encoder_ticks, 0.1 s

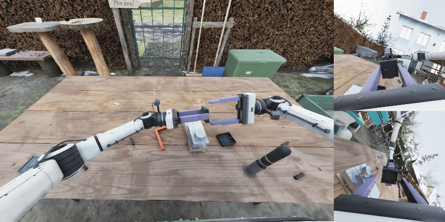R joints 55 60 -71 68 -18 81 -166, 481 -225 209, 0 99 -14, 50 13 86, 86. L joints 50 13 -74 67 -14 42 -85, 481 -184 205, 0 -99 13, -87 7 49, 58. Torso joints 367. Base. Head -3 46. Camera 150 -4 576, 69 -4 -72, -5 -100 0
2676,2725,1241,2825,1848,2965,158,86,2615,2195,1209,2806,1887,2531,1079,58,367,0,0,2048,2015,2572

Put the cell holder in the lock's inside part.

2668,2720,1243,2842,1850,2947,156,76,2615,2196,1209,2807,1887,2531,1079,54,367,0,0,2048,2016,2573
